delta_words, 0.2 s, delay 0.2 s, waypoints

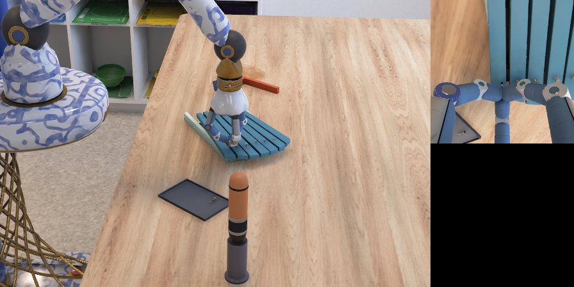R 34 846 1545, 0 100 0, 98 0 -19, 0, tips 0 -8 132, 7 4 133, -7 4 132. Base. Camera 903, 0 48 88, 100 0 0

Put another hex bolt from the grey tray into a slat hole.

R down 3 ccw 1t500505496i493496494m506496494 B501500500
